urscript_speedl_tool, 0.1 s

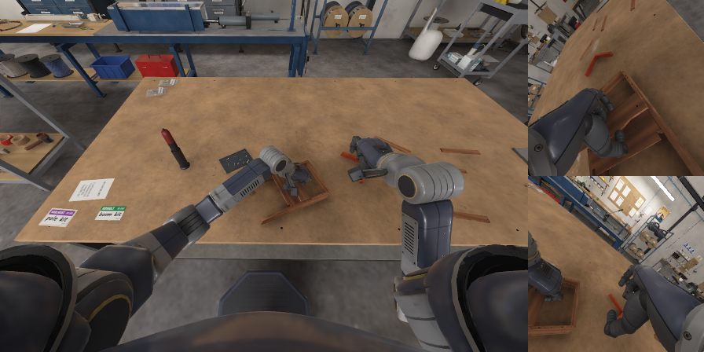R 269 416 343, 0 94 34, 0 -34 94, 33, tips 15 14 109, 15 80 109, 6 44 74, -10 40 66, -21 39 60. L 126 609 372, -6 100 4, -93 -4 -37, 24, tips 17 -20 106, 17 -73 108, 6 -45 63, -10 -43 56, -22 -42 51. Base. Head 0 55. Camera 669, 0 82 57, 100 0 0

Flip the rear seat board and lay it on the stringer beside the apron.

speedl(in_tool([0.000, 0.000, 0.000, 0.00, 0.00, 0.00]), a=5) # right
rq_move(168) # right
set_thumb([0.000, 0.000, 0.000]) # right
set_index([0.000, 0.000, 0.000]) # right
set_middle([0.000, 0.000, 0.000]) # right
set_ring([0.000, 0.000, 0.000]) # right
set_little([0.000, 0.000, 0.000]) # right
speedl(in_tool([0.001, -0.008, 0.022, 0.00, 0.00, 0.00]), a=5) # left
rq_move(231) # left
set_thumb([0.000, 0.000, 0.000]) # left
set_index([0.000, 0.000, 0.000]) # left
set_middle([0.000, 0.000, 0.000]) # left
set_ring([0.000, 0.000, 0.000]) # left
set_little([0.000, 0.000, 0.000]) # left
set_base([0.000, 0.000, 0.00])
set_head([0.00, 0.00])
